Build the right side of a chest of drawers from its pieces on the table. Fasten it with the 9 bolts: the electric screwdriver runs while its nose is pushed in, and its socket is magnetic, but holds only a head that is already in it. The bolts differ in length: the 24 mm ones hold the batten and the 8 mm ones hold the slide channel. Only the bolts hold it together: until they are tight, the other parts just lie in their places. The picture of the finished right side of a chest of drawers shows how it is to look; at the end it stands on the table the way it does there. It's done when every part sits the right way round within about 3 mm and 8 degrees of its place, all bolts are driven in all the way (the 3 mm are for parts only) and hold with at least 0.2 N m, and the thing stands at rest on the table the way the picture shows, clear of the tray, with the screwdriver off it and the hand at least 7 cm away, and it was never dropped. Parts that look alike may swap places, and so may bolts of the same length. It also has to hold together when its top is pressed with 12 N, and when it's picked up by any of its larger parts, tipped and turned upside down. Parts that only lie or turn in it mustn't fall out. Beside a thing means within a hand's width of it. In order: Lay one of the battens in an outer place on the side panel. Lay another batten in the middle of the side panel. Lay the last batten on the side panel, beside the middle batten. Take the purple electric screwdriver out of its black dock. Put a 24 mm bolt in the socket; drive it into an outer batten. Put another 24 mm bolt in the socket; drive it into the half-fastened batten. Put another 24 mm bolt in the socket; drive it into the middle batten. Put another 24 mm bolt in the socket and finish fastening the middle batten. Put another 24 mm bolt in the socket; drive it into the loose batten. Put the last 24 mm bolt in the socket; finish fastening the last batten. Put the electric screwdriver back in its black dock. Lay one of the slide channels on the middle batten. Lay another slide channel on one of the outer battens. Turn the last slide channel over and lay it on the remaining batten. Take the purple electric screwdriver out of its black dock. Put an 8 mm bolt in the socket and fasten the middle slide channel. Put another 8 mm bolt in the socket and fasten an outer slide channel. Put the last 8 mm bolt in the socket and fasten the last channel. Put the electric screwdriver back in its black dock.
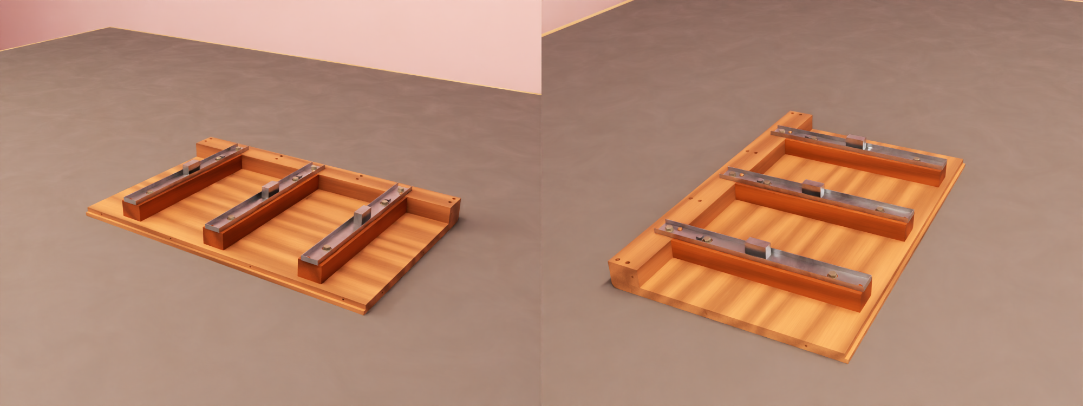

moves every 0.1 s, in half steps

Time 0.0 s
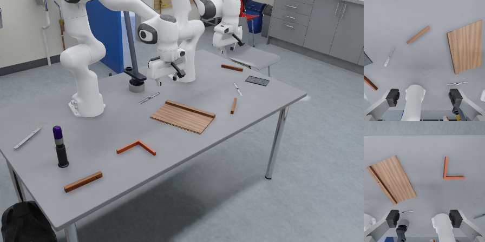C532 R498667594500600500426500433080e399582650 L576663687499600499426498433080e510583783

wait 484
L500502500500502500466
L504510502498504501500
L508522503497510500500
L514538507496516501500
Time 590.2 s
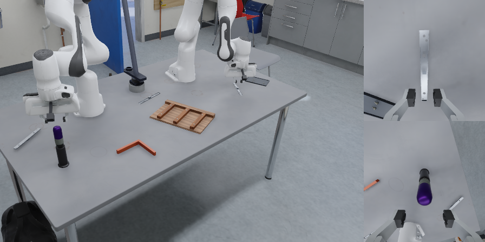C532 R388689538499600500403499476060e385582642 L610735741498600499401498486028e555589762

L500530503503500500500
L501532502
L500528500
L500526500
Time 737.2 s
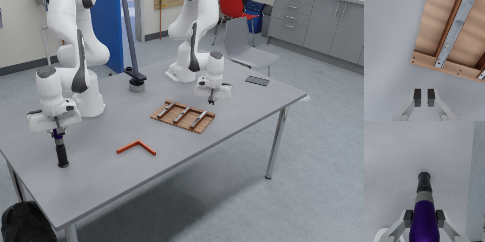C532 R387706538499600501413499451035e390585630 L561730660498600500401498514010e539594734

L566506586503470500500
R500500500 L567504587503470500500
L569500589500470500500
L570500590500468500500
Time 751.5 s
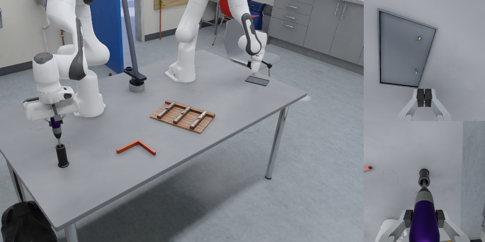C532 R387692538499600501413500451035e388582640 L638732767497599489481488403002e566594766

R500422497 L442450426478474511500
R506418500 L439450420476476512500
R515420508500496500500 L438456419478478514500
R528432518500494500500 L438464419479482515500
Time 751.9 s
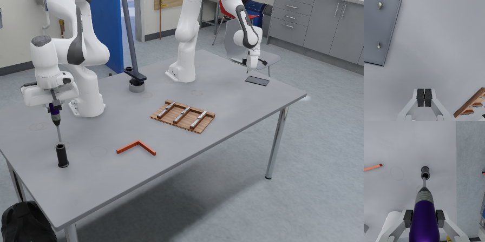C532 R388676539499600501413500450035e386581649 L626722751494596472500472404002e552587768

R545448527500490500500 L435470416479484518500
R562466539501488502500 L436478410480484520500
R579482548501484502500 L438486403483486523500
R590488555500480500500 L441492401485490526500
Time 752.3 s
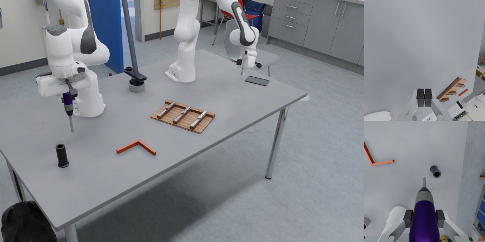C532 R400668546499600500418499443035e385581659 L613717733485590458516461410002e544584768

R595490558502480499500 L445496405487492527500
R595488561502480499500 L444498408487492527500
R592490561502480499500 L439498408488490529500
R591492559500480500500 L433496410489490528500
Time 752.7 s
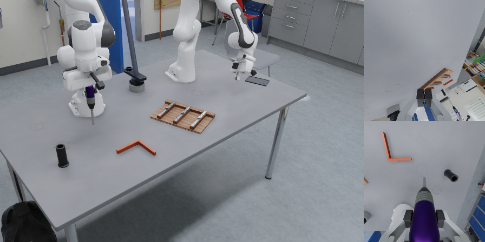C532 R422666560499600500428499431035e383582667 L599717711470580449533458415002e544585764

R591494559500482500500 L427496418491492529500
R595492558502480499500 L422496425492494531500
R597492557502480499500 L418498426493494532500
R595492558502480499500 L415500426495492534500
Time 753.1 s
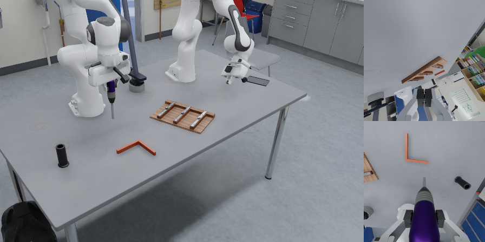C532 R441665573498600500439499421035e382583671 L582716695457570443546463419002e543585760

R591490559499480498500 L413502424494492536500
R589490560500480497500 L416500424494494536500
R589492563502480499500 L420496426496496535500
R587494565502480499500 L425492422496494532500
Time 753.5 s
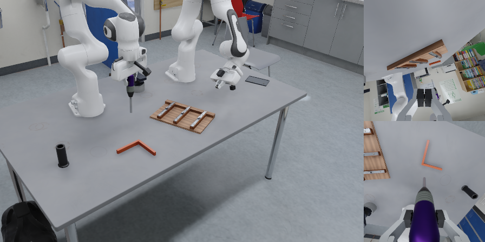C532 R458664584499600500449499414035e382583671 L567716681445558440557472422002e545587754

R583494566500482500500 L424490415498494534500
R582494567500482500500 L424488412497494537500
R583492568502480499500 L428488417497494537500
R586492572502480499500 L433488423498496534500
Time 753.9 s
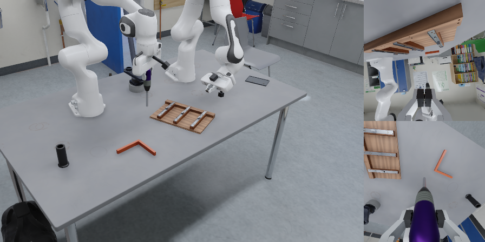C532 R477663600499600500463499407035e384583669 L550713662434540436566489425002e548591746

R588492575502480499500 L434490427498496531500
R588494575500480500500 L441494435497496527500
R584494573500480500500 L451500447497496518500
R584496570502480499500 L465502462499498511500
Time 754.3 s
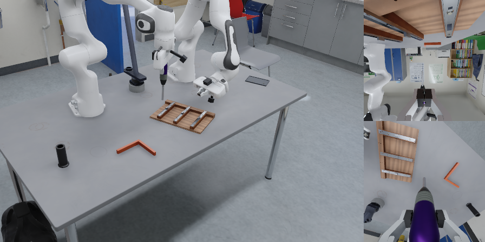C532 R495662615498600500477499403035e390582665 L539712650430528434568499427002e551595739

R587494570500480497500 L478502477
R589494566500480497500 L488502489500500503500
R587494565502482499500
R588494562502482499500
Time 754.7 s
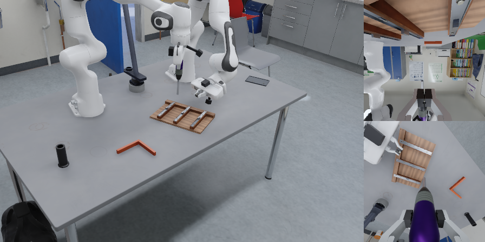C532 R513661629498600500490500400035e399582658 L536712648430527434568500427002e551596737

R590492565500480500500 L500500500
R589494563500480500500
R579502558502482499500
R567506547500486497500
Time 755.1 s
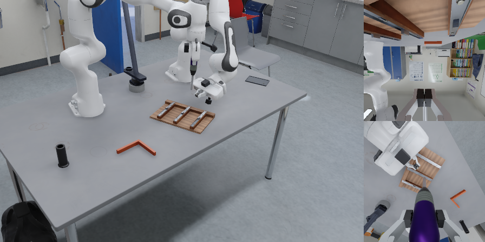C532 R531660642498600499504499400035e413585650 L536712648430527434568500427002e551596737

R550508536500490497500
R532510522502494499500
R518510508502496499500
R507508502
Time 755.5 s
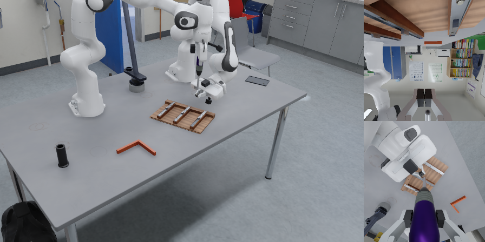C532 R537663646499600500508500400035e420587647 L536712648430527434568500427002e551596737

R503502500
hold
R500498500
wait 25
R498500501
R498506504
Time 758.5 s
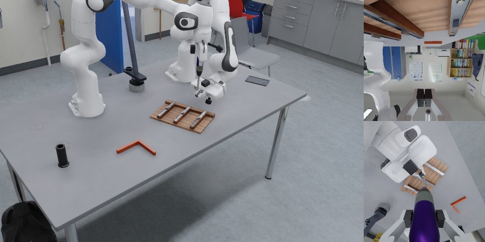C532 R537663646499600500508500400035e420587647 L536712648430527434568500427002e551596737

R497510505
R495516507500502500500
R497518505
R498516504
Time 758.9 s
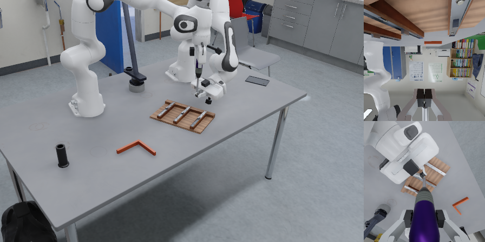C532 R536667647499600500507500400035e420587647 L536712648430527434568500427002e551596737

R500512503
R498510501
R498508501
R500504500
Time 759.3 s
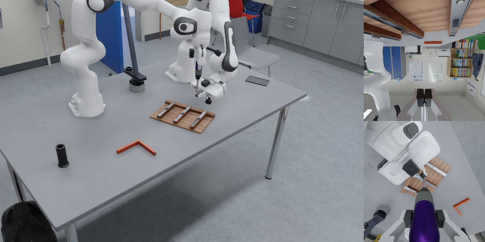C532 R536669647499600500507500400035e421588647 L536712648430527434568500427002e551596737

R500502500500492500500
R500500500500482500500
R500498500500490500500
R500498500500510500500
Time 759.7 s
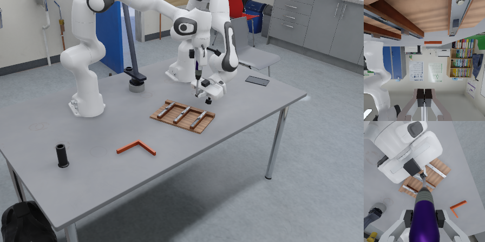C532 R536670647499600500513500401035e421588647 L536712648430527434568500427002e551596737

R500498500500524500500
R500498500500528500500
R500498500500520500500
hold
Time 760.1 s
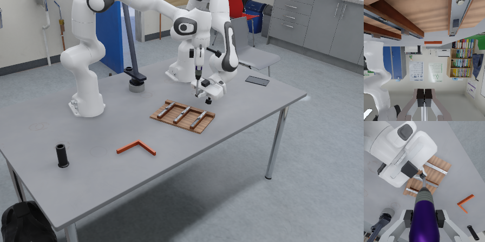C532 R536670648499600500498500400035e421588647 L536712648430527434568500427002e551596737

R500498500500502500500
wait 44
L500500500500500500514
L500500500500500500508
hold
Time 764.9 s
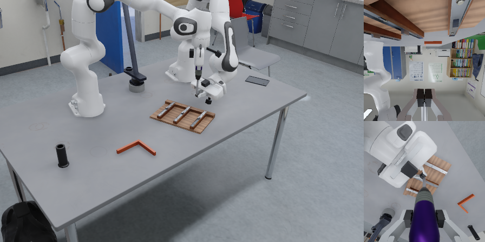C532 R536670648499600500497499400035e421588647 L536712648430527434568500427007e551596737

hold
hold
hold
hold
L503500503
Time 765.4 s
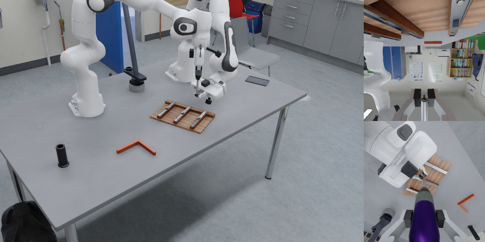C532 R536670648499600500497500400035e421588647 L536712648430527434568500427010e551596737

R500496500 L508498506
R500494500 L520496517
R500494500 L531494526503498500500
R497500505 L542496540507496499500
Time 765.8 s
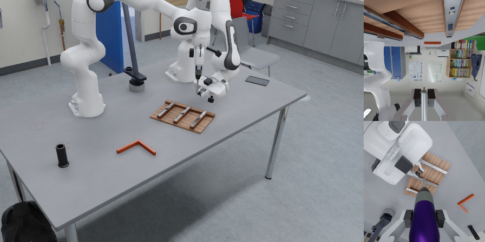C532 R536669648499600500497500400035e421588647 L541712652430528434569501428010e552595739

R492508512 L552500548511496498500
R488520523 L562506560520494499500
R485532532 L569510570528490499500
R481548543 L575512578534486497500
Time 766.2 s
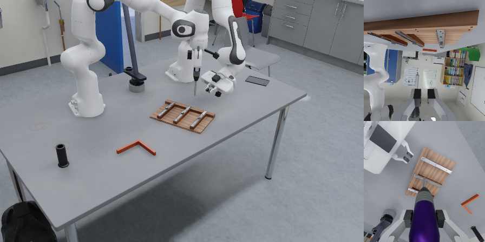C532 R534673652499600500497500400035e420587648 L552712663434537435572510432010e550592746

R477562549 L579514580537482497500
R477568549 L581514581538480499500
R480566541 L581516581540478497500
R486556530 L582518580539476496500
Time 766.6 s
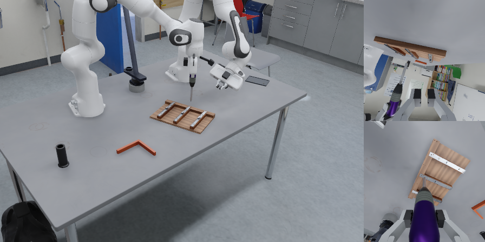C532 R529689662499600499497499400035e422588649 L571716682445557439583527451010e548588753

R490546522 L582518580537474497500
R494532511 L582516580536472498500
R495520504 L584514578536470498500
R498510501 L581514578536470498500
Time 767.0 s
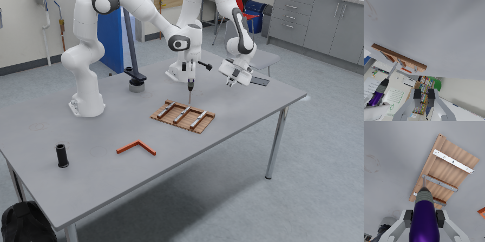C532 R528695664499600500497500400035e424589648 L586718697456570444590535473010e548587757

L577514577533472498500
L577514577531472497500
L581516578531470497500
L583518581531468497500
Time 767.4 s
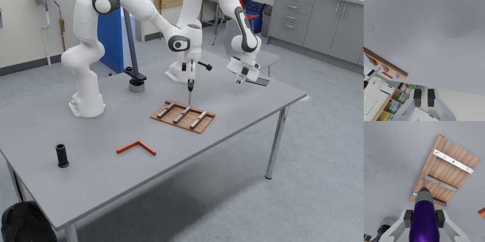C532 R528695664499600500497500400035e425589648 L604722715469584455593537505010e550587760

L583518584530468495500
L586518584532468494500
L587518583530468492500
L586520581530468492500
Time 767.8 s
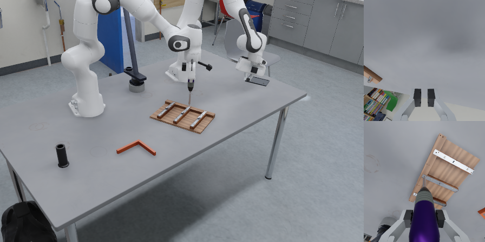C532 R528695664499600500497500400035e425589648 L619725730479592466590531531010e556589761

L583518581529468491500
L582514583529468491500
L580512584528470489500
L578512581528472489500e536522496
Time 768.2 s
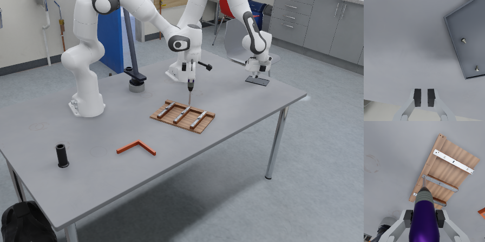C532 R528695664499600500497500400035e425589648 L636728747491598482581518555010e563593759

L574514573525474489500
L565522566522476489500e535532470
L557530557519480489500e535540452
L541534541513486491500e533540450
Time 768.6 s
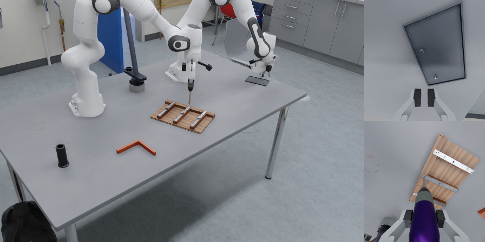C532 R528695664499600500497500400035e425589648 L651733763500600498570502572010e570599754

L529532528510492494500
L515528514507496496500e519528467
R500498500 L507522505503498497500
L501514502
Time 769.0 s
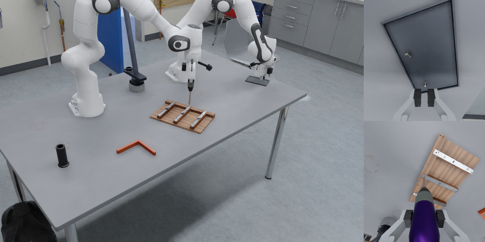C532 R528695664499600500497500400035e425589648 L653738765501600501568498574010e574605748

Le502506490
hold
hold
L500500500
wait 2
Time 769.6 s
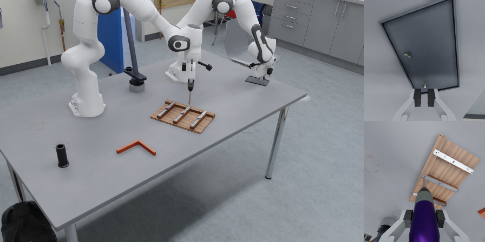C532 R528695665499600500497500400035e425589648 L654739765502600501568498574010e575606747

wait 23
R500500500
R500502500
R500506500
R500508500
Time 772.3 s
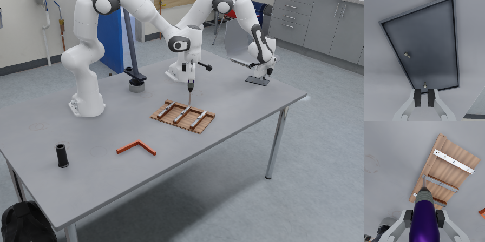C532 R528696664499600500497500400035e425590648 L654739765502600501568498574010e575606747

R500510500
R500510500
R500508500
R500506500
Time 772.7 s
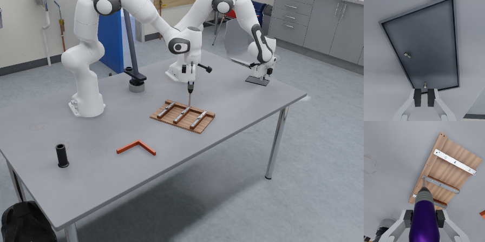C532 R528698664499600500497500400035e426590647 L654739765502600501568498574010e575606747

R500506500
hold
R500502500
R500500500
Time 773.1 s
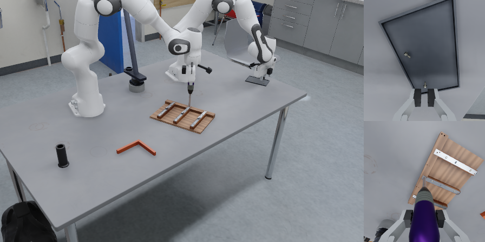C532 R528700664499600500497500400035e427591647 L654739765502600501568498574010e575606747

hold
hold
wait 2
Re499498508
hold
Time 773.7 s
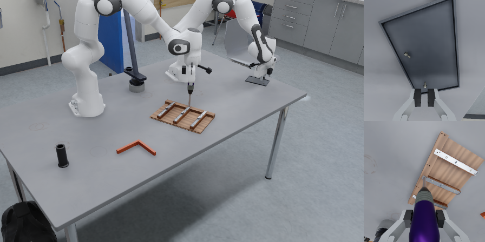C532 R528700664499600500497500400035e427591647 L654739765502600501568498574010e575606747

hold
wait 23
R500500500
R500504500
R500508500
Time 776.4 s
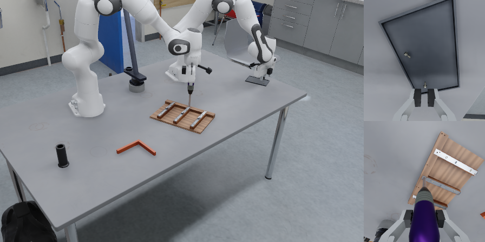C532 R528700664499600500497500400035e427591648 L654739765502600501568498574010e575606747

R500512500
R500512500
hold
R499508498499500498500
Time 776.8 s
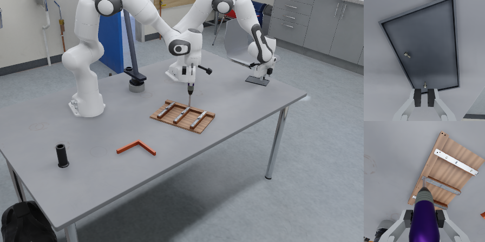C532 R528701664499600500497500400035e428591648 L654739765502600501568498574010e575606747

R497510500
hold
R500510500
R500510500
